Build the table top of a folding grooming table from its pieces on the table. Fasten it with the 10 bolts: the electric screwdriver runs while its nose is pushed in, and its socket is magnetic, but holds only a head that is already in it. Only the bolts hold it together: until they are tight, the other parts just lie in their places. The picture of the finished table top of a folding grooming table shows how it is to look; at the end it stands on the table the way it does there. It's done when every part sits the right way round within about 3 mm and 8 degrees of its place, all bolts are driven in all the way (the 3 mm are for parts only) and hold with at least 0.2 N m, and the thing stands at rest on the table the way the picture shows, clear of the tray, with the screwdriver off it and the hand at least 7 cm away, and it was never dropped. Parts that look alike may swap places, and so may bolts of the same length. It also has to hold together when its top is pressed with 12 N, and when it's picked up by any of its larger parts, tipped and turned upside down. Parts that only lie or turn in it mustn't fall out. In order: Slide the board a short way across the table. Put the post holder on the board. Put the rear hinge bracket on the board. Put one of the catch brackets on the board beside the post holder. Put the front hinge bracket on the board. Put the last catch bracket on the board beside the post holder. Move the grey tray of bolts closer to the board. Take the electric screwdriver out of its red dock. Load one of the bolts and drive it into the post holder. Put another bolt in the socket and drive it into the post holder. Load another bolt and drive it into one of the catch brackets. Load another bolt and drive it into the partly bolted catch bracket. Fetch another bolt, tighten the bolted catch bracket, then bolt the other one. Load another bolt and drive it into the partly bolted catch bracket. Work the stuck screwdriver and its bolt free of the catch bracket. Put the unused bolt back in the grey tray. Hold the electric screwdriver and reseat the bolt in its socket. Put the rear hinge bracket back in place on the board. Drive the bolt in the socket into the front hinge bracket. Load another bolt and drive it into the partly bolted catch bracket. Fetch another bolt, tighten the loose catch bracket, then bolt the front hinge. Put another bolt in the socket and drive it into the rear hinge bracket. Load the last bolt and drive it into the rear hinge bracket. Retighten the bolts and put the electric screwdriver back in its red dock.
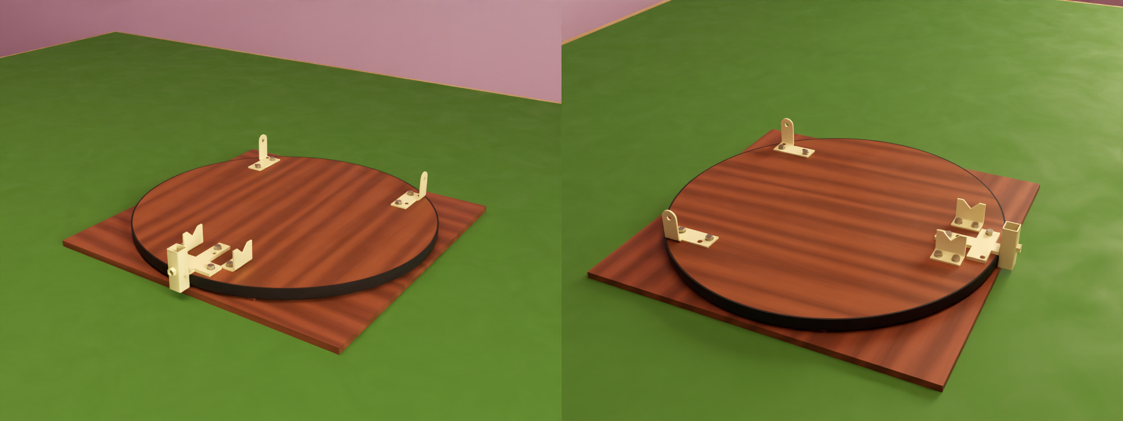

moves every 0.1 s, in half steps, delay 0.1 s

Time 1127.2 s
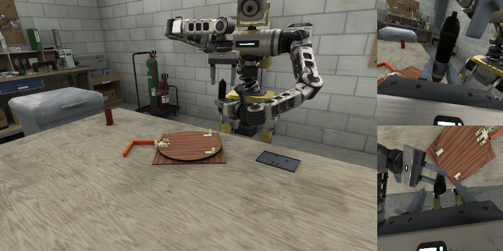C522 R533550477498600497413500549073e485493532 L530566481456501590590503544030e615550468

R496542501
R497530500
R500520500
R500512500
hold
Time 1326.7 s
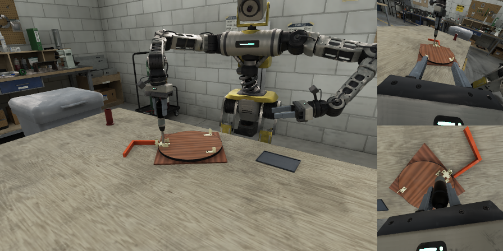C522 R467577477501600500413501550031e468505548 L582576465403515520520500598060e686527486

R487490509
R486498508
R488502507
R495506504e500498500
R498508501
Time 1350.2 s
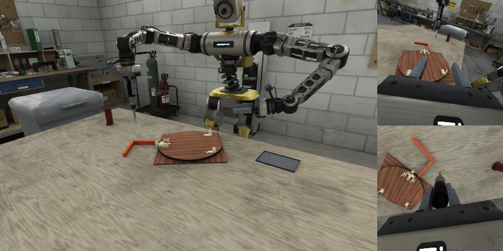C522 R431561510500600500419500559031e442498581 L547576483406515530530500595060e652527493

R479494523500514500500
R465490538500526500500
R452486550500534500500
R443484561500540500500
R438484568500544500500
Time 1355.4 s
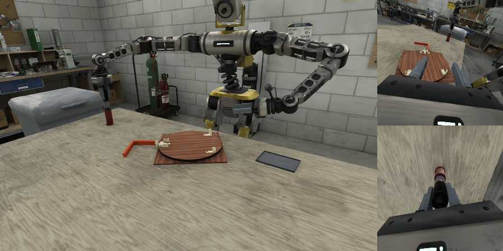C522 R377582569500600500543500590031e435511608 L547576483406515530530500595060e652526493

hold
hold
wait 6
R500500500500500500514
R500500500500500500506
R500500500500500500511
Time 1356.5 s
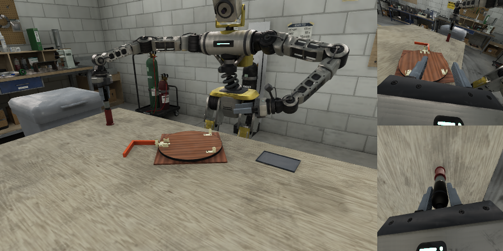C522 R377582569500600500543500590045e435511608 L547576483406515530530500595060e652526493

hold
R500494500500500500518
R500480500
R500462500
R500442500
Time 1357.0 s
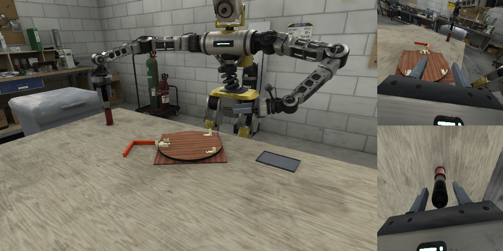C522 R377580569500600500543500590060e435510609 L547576483406515530530500595060e652526493

R500426500
R500422500
R501428502
R501446502e504474502
R501466502
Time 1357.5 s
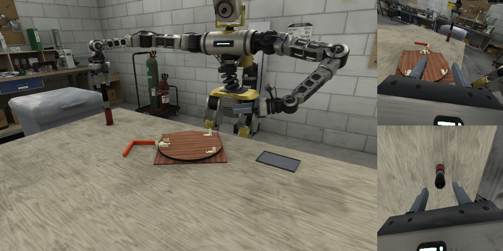C522 R377562569500600500543500590060e436503611 L547576483406515530530500595060e652526493

R500482500
hold
hold
hold
hold
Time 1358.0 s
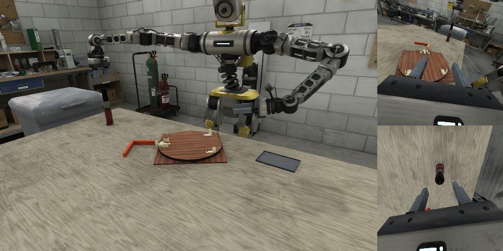C522 R377557569500600500543500590060e436500611 L547576483406515530530500595060e652526493

hold
hold
hold
hold
hold
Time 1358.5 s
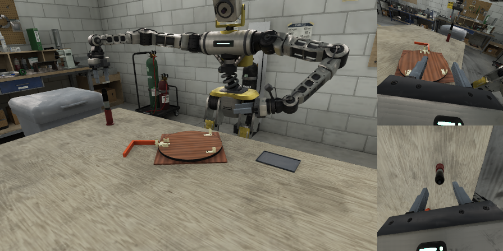C522 R377557569500600500543500590060e436500611 L547576483406515530530500595060e652526493

done
